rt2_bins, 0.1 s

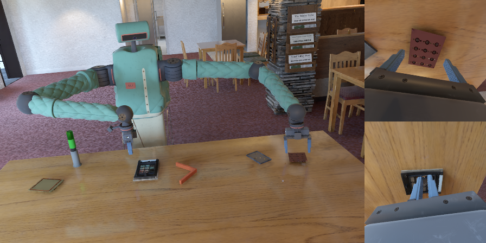R 645 -23 118, 0 0 -100, -99 -13 0, 14. L 689 847 50, 11 5 -99, 30 95 8, 100. Base. Camera 2022 223 828, -92 2 -38, 6 100 -8

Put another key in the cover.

0 128 144 119 127 126 121 232 128 128 128 128 128 128 23 128 128 128
